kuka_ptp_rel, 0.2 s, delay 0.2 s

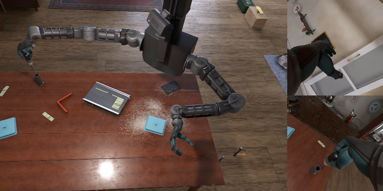R joints 69 74 -43 45 50 -69 24, 488 -857 306, 0 -2 -100, 53 -85 2, 28, tips 16 27 124, 22 70 125, 4 69 124, -12 66 122. L joints 80 67 -92 125 -11 -86 8, 577 390 352, 42 91 0, -91 42 0, 75, tips 15 -2 125, 21 -92 126, 4 -92 125, -12 -92 122. Torso joints 414. Base. Camera 1118 331 1419, -55 -23 -80, -48 87 8

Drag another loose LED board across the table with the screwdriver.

R: PTP_REL {A1 -2.39, A2 1.98, A3 -0.65, A4 5.83, A5 -5.66, A6 4.88, A7 8.42}
R: GRIP(12.7)
L: GRIP(74.9)
